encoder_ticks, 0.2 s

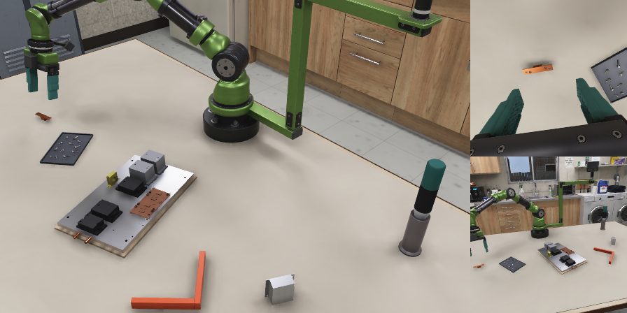R joints 60 48 15 65 -18 73 -87, 389 -411 101, 24 7 -97, -27 96 0, 79. Camera 781 890 757, -54 -60 -59, -74 67 0
2729,2595,2218,2792,1846,2874,1055,79

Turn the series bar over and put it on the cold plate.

2712,2643,2161,2751,1900,2860,1011,75
